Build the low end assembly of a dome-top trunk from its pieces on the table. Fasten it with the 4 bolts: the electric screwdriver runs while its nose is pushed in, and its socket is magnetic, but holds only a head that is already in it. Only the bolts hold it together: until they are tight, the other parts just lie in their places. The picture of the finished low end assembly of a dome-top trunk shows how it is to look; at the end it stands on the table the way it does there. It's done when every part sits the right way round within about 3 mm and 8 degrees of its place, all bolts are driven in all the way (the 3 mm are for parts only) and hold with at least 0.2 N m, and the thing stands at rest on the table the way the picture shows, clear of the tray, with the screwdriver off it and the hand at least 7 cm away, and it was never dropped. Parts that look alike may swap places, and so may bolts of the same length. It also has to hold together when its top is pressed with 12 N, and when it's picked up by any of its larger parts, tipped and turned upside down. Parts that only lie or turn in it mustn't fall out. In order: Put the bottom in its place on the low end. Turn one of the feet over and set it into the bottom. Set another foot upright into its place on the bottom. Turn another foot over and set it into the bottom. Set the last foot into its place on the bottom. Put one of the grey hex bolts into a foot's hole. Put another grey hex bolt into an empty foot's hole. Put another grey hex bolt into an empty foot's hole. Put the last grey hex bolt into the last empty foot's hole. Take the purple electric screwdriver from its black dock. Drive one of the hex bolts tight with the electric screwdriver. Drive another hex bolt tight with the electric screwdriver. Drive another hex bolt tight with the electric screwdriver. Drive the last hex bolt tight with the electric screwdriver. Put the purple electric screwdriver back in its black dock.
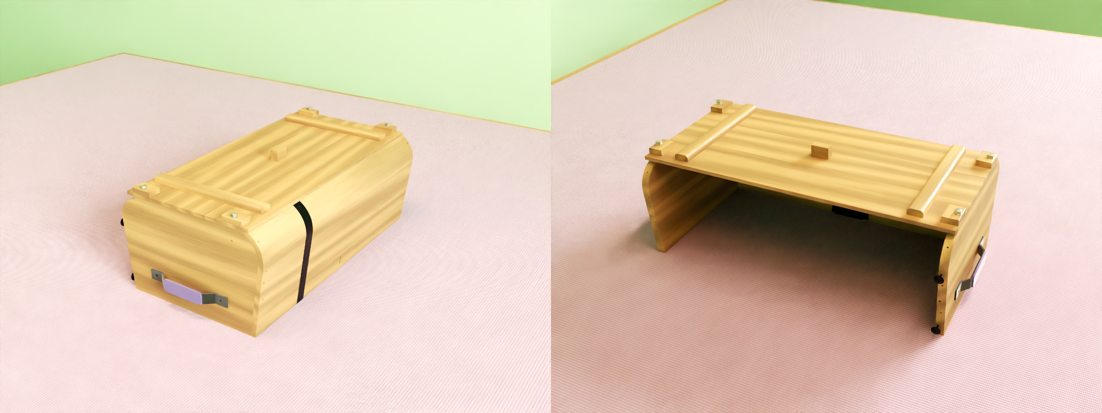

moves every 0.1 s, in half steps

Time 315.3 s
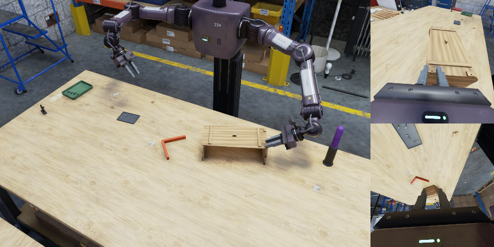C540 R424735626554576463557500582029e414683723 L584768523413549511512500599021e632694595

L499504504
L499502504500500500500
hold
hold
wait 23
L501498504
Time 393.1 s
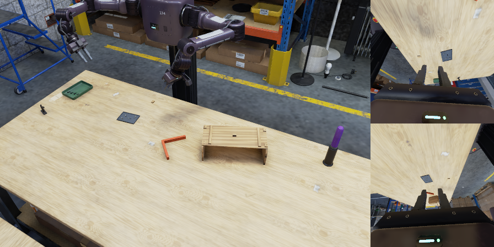C540 R349735670553576463557501582029e338686767 L462746612456586524431484429030e556680638

L468560558465546491503
L470560560465548491503
L468560560465548491495e452494471
L464562559464546488500
L461560554463546490500
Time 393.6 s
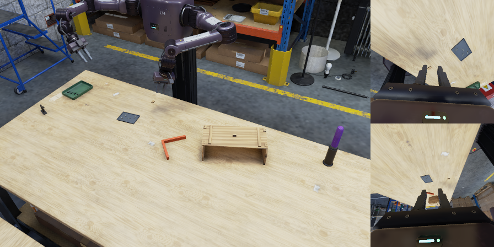C540 R349735670553576462557501582029e338686767 L452764628473596509406476474026e545679631

L461558554465548491500
L462554552465548491500
L464556552465546491500
L464558552463546490500e382510477
L467560549463546490500
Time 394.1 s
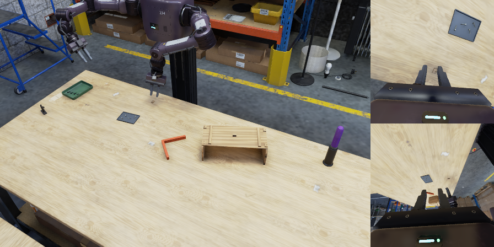C540 R349735670553576462557501582029e338685767 L441781643481597486404485526026e518681623

L470558544467544491500
L478552536471538490500
L486542523479530494500
L492532514488518499500
L500522506494506498500
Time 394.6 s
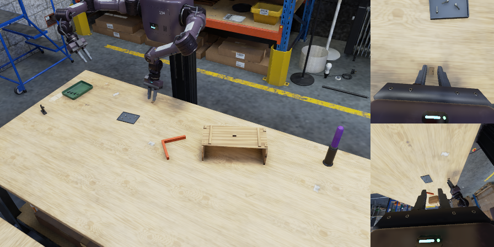C540 R349735671553576462557501582029e338685767 L436793650481594471415499552026e494688624

L503510503498502499500
L502502501
hold
hold
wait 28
L504502501
